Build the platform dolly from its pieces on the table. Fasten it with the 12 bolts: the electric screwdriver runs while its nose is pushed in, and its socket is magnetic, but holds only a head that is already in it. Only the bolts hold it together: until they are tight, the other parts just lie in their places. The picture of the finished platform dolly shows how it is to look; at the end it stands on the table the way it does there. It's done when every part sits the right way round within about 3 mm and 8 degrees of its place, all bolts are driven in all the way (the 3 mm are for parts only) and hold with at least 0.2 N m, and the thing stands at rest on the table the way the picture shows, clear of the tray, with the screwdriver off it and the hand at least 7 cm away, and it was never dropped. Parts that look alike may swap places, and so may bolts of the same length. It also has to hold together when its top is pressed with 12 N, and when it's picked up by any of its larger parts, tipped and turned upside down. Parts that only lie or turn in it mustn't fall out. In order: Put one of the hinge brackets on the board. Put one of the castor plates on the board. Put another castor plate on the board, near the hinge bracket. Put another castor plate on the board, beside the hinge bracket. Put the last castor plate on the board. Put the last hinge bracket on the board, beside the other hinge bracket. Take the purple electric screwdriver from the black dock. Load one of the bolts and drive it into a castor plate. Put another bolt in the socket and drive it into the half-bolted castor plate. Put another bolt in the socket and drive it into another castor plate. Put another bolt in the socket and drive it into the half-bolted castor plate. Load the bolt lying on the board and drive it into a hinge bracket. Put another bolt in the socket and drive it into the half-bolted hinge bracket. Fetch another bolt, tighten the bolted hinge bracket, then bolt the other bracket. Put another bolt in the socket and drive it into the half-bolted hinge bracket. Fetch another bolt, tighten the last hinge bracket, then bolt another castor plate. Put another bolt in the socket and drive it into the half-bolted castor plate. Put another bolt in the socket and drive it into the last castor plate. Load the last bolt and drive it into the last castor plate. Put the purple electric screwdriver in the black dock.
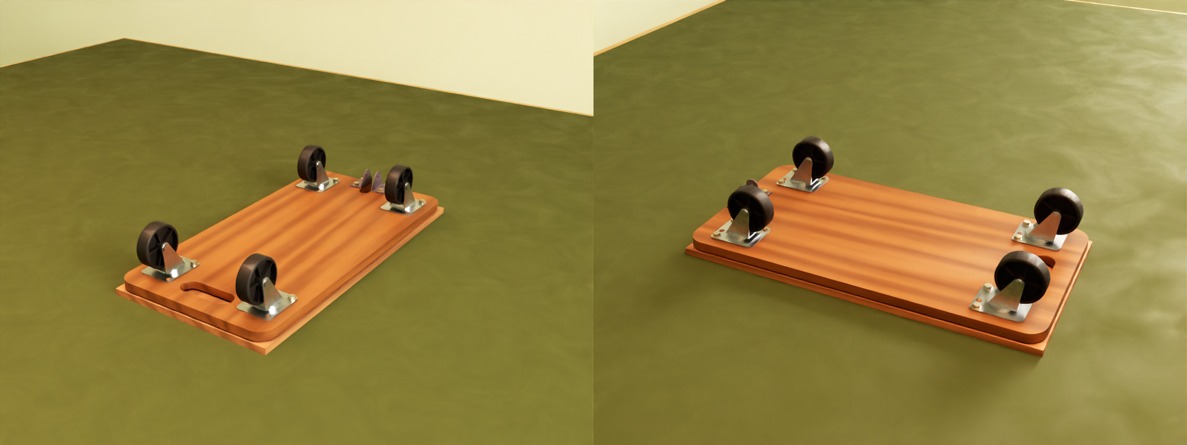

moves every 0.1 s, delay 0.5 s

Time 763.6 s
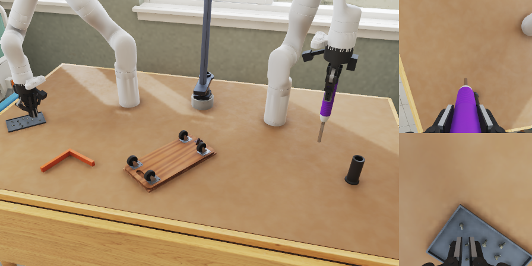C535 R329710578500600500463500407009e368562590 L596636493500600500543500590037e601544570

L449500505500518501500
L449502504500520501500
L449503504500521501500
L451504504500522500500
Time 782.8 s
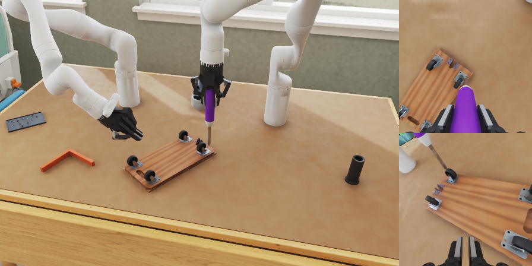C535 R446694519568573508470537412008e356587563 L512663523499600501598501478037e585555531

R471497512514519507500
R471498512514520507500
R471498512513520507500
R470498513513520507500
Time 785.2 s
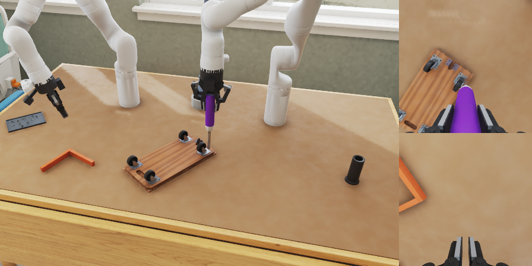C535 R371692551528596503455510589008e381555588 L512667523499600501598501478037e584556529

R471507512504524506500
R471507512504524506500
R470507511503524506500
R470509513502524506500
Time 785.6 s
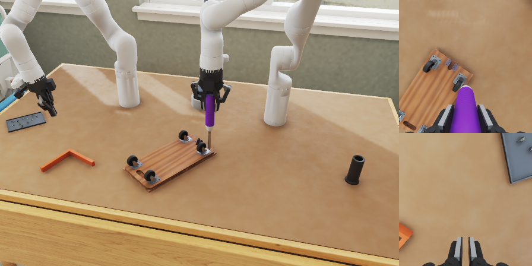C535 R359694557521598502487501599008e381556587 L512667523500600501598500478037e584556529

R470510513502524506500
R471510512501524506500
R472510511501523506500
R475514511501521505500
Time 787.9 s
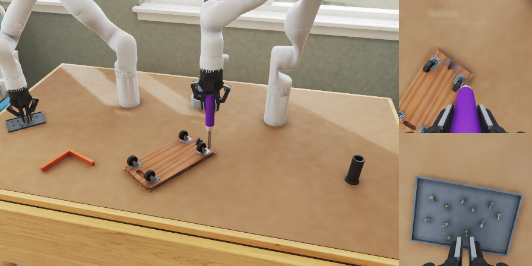C535 R324712571500600500577500564008e368567579 L512667523500600501598500478037e584556529

R501505500 L500502499
R501507501 L499502499
R501507501 L499502500
R500506501 L500501499
R499504499
hold
L501499501
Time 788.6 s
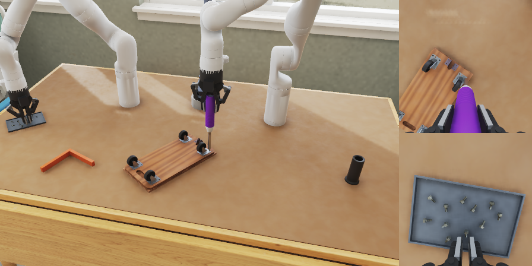C535 R324713571500600500577500564008e367567578 L512668523500600501598500478037e584557529

hold
R500502500 L500500501
L498500500
hold
hold
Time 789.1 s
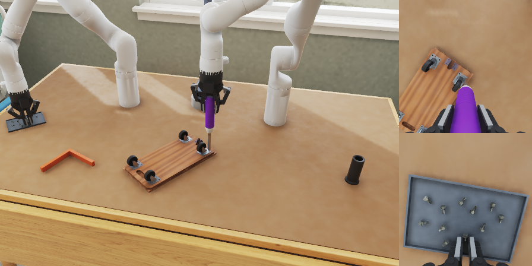C535 R325715571500600500577500564008e366568578 L512668523500600501598500478037e583557528

L500500499
L500501499
hold
L500500500499500501500
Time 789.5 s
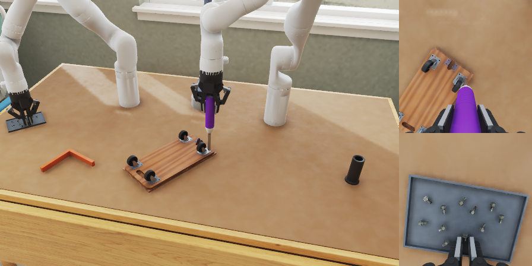C535 R325715571500600500577500564008e366568578 L512669523500600501598500478037e583557528

hold
hold
hold
hold
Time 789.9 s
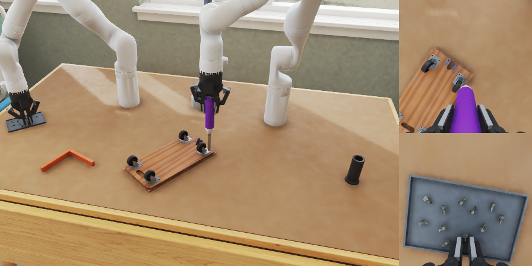C535 R325715571500600500577500564008e366568578 L512669523500600501598500478037e583557527

hold
hold
hold
hold
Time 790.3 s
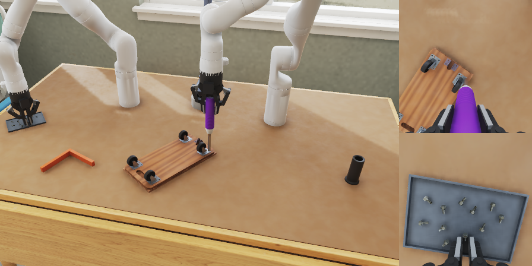C535 R325715571500600500577500564008e366568578 L512669523500600501598500478037e583557528

hold
R500502500500500500495
hold
hold
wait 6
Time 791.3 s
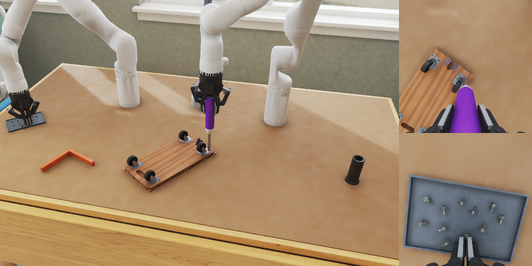C535 R325715571499600500577500564002e366568578 L512669523500600501598500478037e583557528

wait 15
R500499500
R500495500
R501487499500499500500
R503478498500497500500
R509476496501493498500
R514479494501488497500
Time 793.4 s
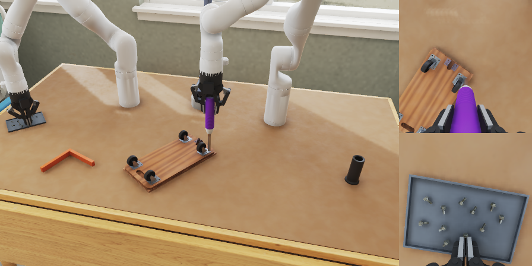C535 R325715571499600500577500564002e366568578 L512669523500600501598500478037e583557528

R522487491500482496500e510491508
R527494489500478495500
R531498489500476494500
R531498488499475494500
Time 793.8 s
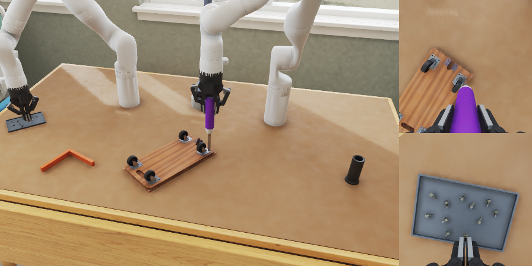C535 R326708571499600500575500567002e369565579 L512669523500600501598500478037e583557528

R530498488498475494500
R530498488497476494500
R530497489497476494500
R530498489497476494500
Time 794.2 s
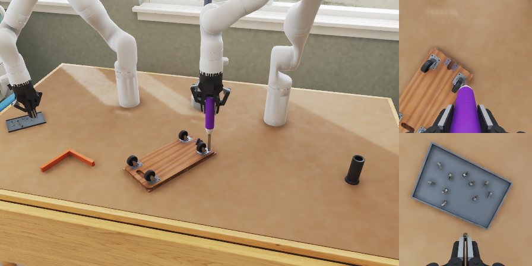C535 R335704567506600501554496584002e375561582 L512669523500600501598500478037e583557528

R529499488496476494500
R530500488496476494500
R531499489495476494500
R531498488495476494500
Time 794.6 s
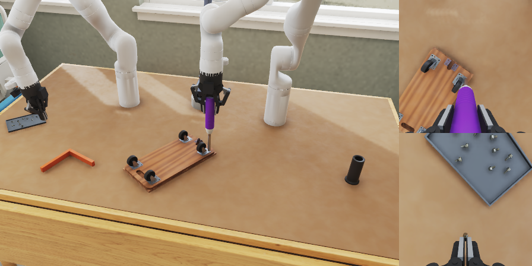C535 R348703562513599502519495598002e376560583 L512669523500600501598500478037e583557528

R530498488494476494500
R530498488494476493500e493503504
R530499489494477493500
R530498488493477493500
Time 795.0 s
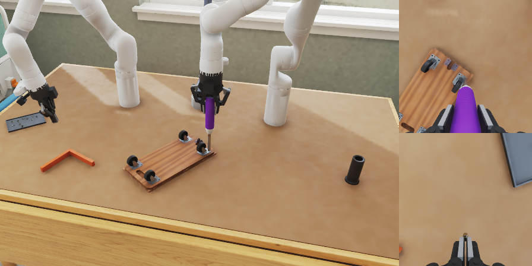C535 R361702557521598503483501599002e377559584 L512669523500600501598500478037e583557528

R531498488492477493500
R530498488492477493500
R530499488492477493500
R530499488491477493500 L500500500
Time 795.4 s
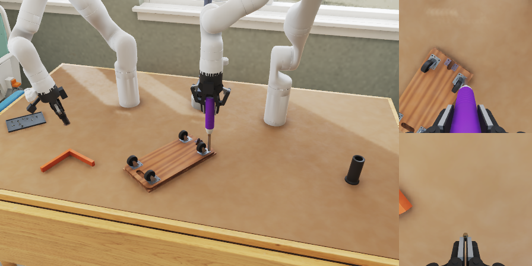C535 R374701551528596504450511586002e376559585 L512669523500600501598500478037e583557528

R531498488490478493500 L500502500
R530497488490478493500 L500503500
R530498488490478493500 L499504500
R530498488490478493500 L500506500
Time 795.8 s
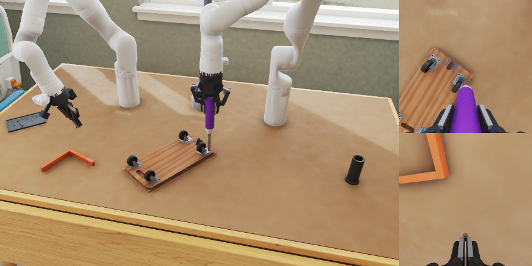C535 R387701546536593505426526562002e373561584 L512669523500600501598500478037e583557528

R530498488489479493500
R530498488488479493500 L500505500
R530498488488479493500
R530498488488479493500
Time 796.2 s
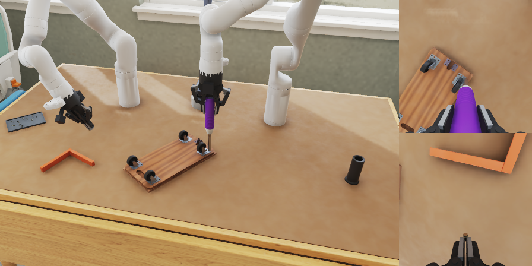C535 R400700541543590505413540529002e370564583 L512670523500600501598500478037e583557528

R530498488488479493500
R530498488487480492500 L500504500
R530498488487480492500e484520490
R530498489486480493500
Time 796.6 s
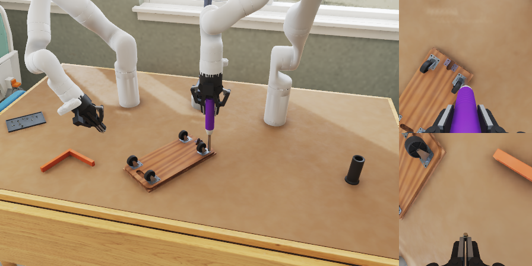C535 R413699536550586506414550494002e365568580 L512670523500600501598500478037e582557527

R531498488486480493500 L500505500
R531498488486481492500
R530498488485481492500
R530498488484482492500
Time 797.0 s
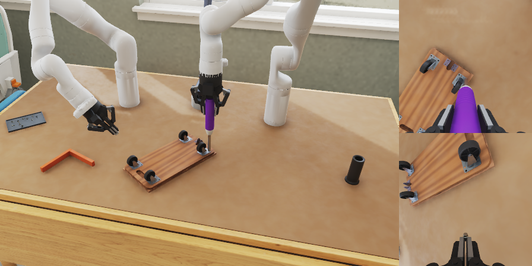C535 R425698531557582507427554459002e361574575 L512671523500600501598500478037e582557527

R530498488484482493500
R530498488484482493500
R530498488484482492500 L500504499
R530498488484483492500
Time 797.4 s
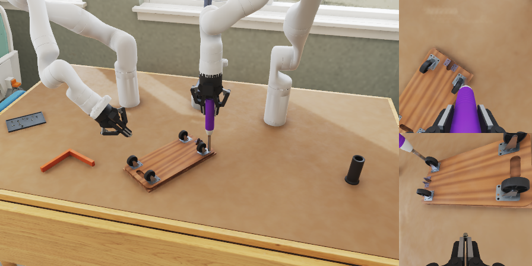C535 R438697525563577508449549429002e356583569 L512671523500600501598500478037e582557527

R531498489483483492500
R530499488483484493500 L500504500
R528503490485486493500 L500505500
R526506491487488494500
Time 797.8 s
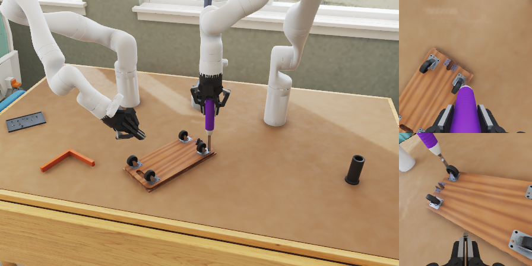C535 R451696520569572508476533409002e352592562 L512671523500600501598500478037e582557527

R521513493491492496500
R517519495495496498500
R513522496
R511521497
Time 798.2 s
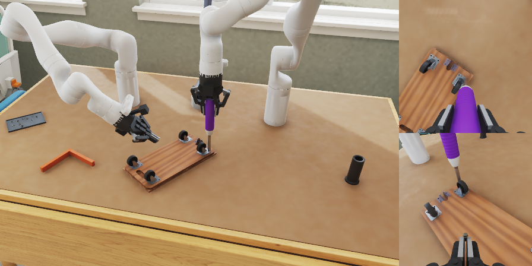C535 R464696515574566509503511401002e351604553 L512671523500600501598500478037e582558527

R507518499
R504515500
R502511499
R501508500
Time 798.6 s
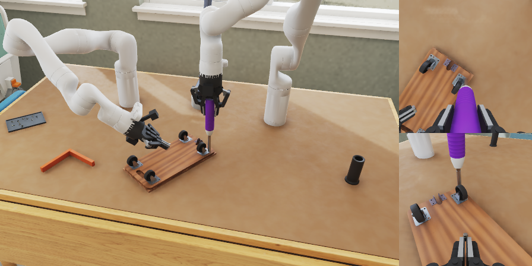C535 R473702513576564510513499401002e353615546 L512671523500600501598500478037e582558527

R499505500
R499503500 L500504500
R499503500
hold
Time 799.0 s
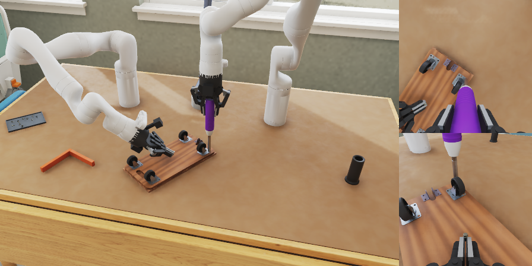C535 R476709512577564510513499401002e356621541 L512671523500600501598500478037e582558527

hold
hold
hold
hold
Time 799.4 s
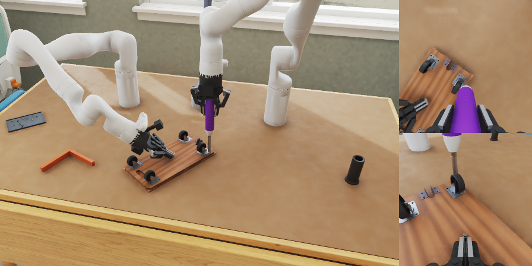C535 R476711512577564510513499401002e356622541 L512671523500600501598500479037e582558527

hold
hold
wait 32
L500502500
L500500500
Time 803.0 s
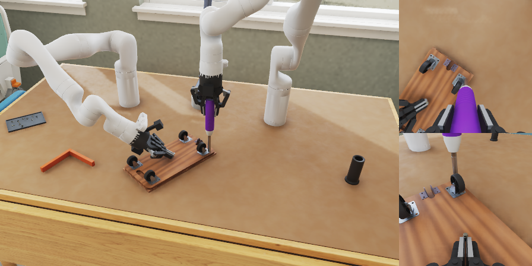C535 R476711512577563510513499401002e356623541 L512671523500600501598500478037e582558527

L500497500
L500493500
L500489500
R499501500 L499479499
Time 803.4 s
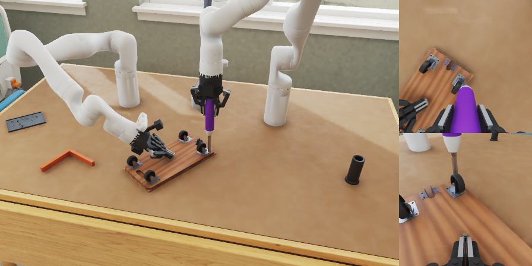C535 R476711512577563510513499401002e356623541 L512671523500600501598500478037e582558527

R499499500 L500472499500500500500
R497494499 L497465498500500503500
R495487499 L494461496499500506500
R492484499 L489464492499500511500
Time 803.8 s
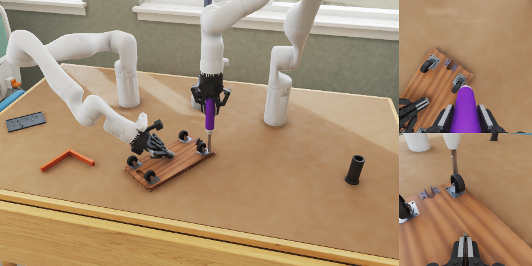C535 R476711512577563510513499401002e356623541 L512669523499600501598501478037e583557528

R490485499 L484473489498500516500
R492490498 L481489487498500519500e531504500
L481506487497500520500e534514482
R500501500 L483518488498500518500e529519473
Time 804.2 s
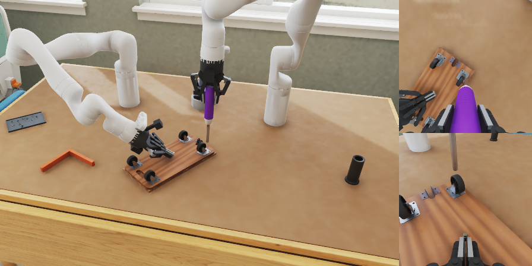C535 R475708512576564509513499401002e355620542 L511655522494600500597505478037e589553536

R503504500 L485523492499500514500
R504504500 L488522496499500510500
L493515499
L497507500500500502500
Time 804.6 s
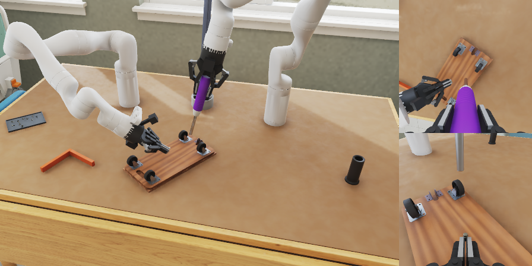C535 R472704511576564509513499401002e353617544 L504649518473596497594526478037e598552539

L499502500
hold
L500500500
hold
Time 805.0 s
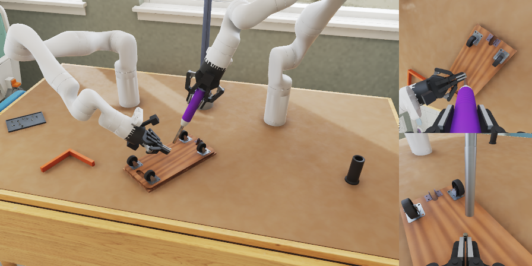C535 R473705511576564510513499401002e354618544 L499658514456590495588541477037e606558530

hold
hold
hold
hold
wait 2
